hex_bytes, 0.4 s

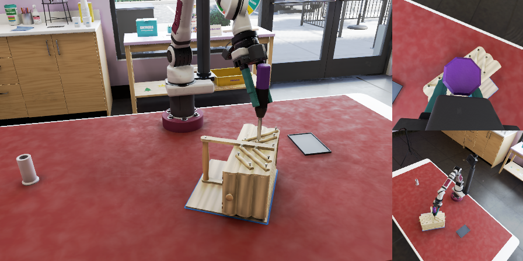R 160 300 766, 25 87 -43, -87 0 -50, 31. Camera 570, -1 45 90, 100 2 0

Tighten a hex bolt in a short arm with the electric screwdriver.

7FF80380E800800800FFF
